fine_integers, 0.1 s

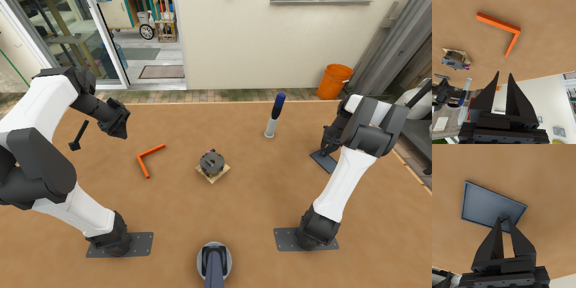R 387 -490 783, 0 0 -100, 52 85 0, 16. L 372 322 944, 32 -39 -87, 78 63 1, 21. Camera -82 -2 1403, 66 -2 -75, -3 -100 0
38734,-49047,78280,-8521,-30236,0,1568,37221,32177,94408,11422,23905,-2981,2057

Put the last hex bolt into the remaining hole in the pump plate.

38846,-49105,78049,-10394,-29669,8,1424,37204,32188,94399,11411,23934,-2979,2057
